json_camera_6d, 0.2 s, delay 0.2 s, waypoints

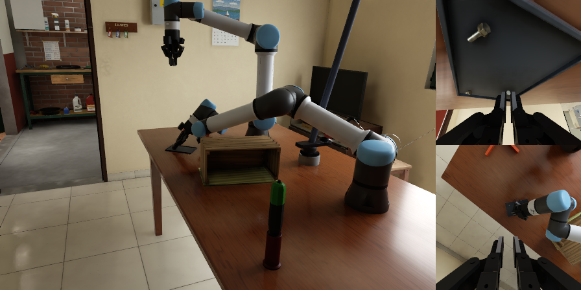R -230 -432 1606, -1 95 31, 89 15 -43, 15. L -223 1 1676, -64 75 17, 12 31 -94, 6. Camera 561, 2 -95 -31
{"right": {"position": [-0.230, -0.432, 1.606], "rotation": [0.456, -0.274, 0.847, 0.890, 0.155, -0.429], "gripper": 0.015}, "left": {"position": [-0.223, 0.001, 1.676], "rotation": [0.760, 0.582, 0.290, 0.121, 0.312, -0.942], "gripper": 0.006}}

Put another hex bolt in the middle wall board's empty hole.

{"right": {"position": [-0.230, -0.432, 1.606], "rotation": [0.453, -0.276, 0.848, 0.891, 0.154, -0.426], "gripper": 0.015}, "left": {"position": [-0.223, -0.021, 1.648], "rotation": [0.760, 0.578, 0.299, 0.133, 0.313, -0.941], "gripper": 0.006}}
